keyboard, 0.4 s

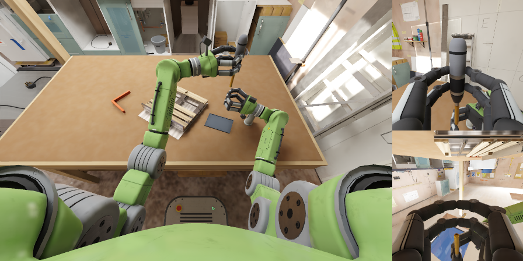R 144 470 493, -86 -8 50, -50 0 -87, 0, tips 18 -7 130, 18 5 130, -18 7 130, -18 -7 130. L 150 283 490, 95 -1 31, 31 0 -95, 23, tips 19 19 146, 18 -20 146, -18 -20 146, -18 19 145. Base. Head 0 58. Camera 1405, 0 85 53, 100 0 0

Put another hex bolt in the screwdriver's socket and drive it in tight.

R> r6 L> x15
